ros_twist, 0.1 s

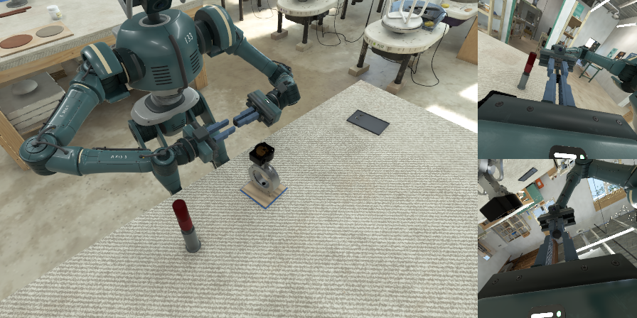R 430 -25 283, 0 100 0, -97 0 26, 21. L 431 15 282, -1 -100 0, -97 1 25, 7. Base. Camera 975 -386 836, -56 40 -73, 63 78 -5

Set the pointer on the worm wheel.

right_twist: {linear: {x: 0.000, y: 0.000, z: 0.000}, angular: {x: 0.00, y: 0.00, z: 0.00}}
right_gripper: {position: 0.019}
left_twist: {linear: {x: 0.000, y: 0.000, z: 0.000}, angular: {x: 0.00, y: 0.00, z: 0.00}}
left_gripper: {position: 0.005}
cmd_vel: {linear: {x: 0.000, y: 0.000}, angular: {z: 0.00}}
